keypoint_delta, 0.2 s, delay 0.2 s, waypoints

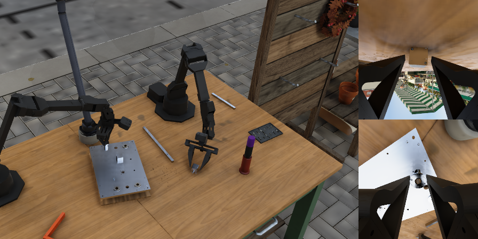R -233 1343 1486, 0 100 1, 13 -1 99, 27. L 168 1412 1430, -26 64 -72, 94 0 -34, 45. Camera 2194, 4 63 78, 100 -7 0

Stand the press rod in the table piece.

R499499499503500512501500492 L499499500474501510526501491
